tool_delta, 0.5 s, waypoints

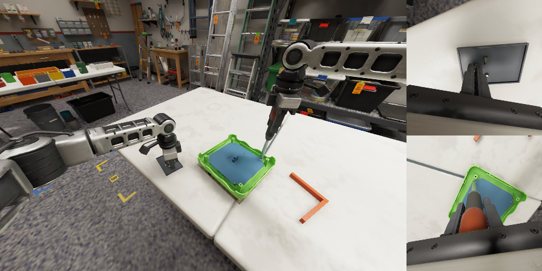R 236 258 384, 0 100 0, -15 0 -99, 35. L -131 455 378, 0 100 0, -33 0 95, 3. Base. Head -6 38. Camera 470, 0 62 79, 100 0 0

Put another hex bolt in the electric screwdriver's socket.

R500500493500500500466 L500500502500500500501 B500500500 E500500
